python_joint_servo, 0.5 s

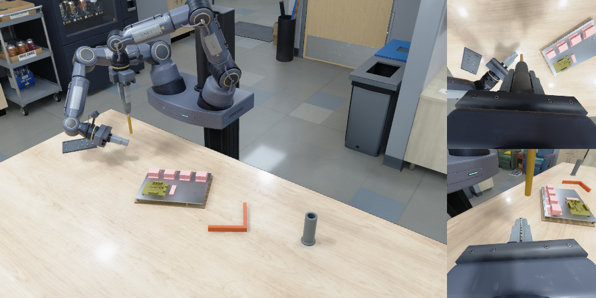R joints 17 76 23 66 13 81 46, 467 -20 95, -55 76 -35, 78 61 11, 2. L joints -25 35 11 85 -24 74 34, 456 12 303, 2 0 -100, 18 98 0, 31. Torso joints 533. Base. Camera 1390 1195 1007, -67 -51 -54, -60 80 -2
right.servo_j([0.293, 1.335, 0.409, 1.145, 0.224, 1.409, 0.800])
right.gripper.move(0.002)
left.servo_j([-0.436, 0.606, 0.197, 1.484, -0.426, 1.286, 0.595])
left.gripper.move(0.031)
torso.move(0.533)
base.move(0.000, 0.000, 0.000)

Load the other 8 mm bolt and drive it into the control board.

right.servo_j([0.287, 1.362, 0.410, 1.156, 0.298, 1.407, 0.906])
right.gripper.move(0.000)
left.servo_j([-0.443, 0.607, 0.199, 1.478, -0.424, 1.292, 0.601])
left.gripper.move(0.000)
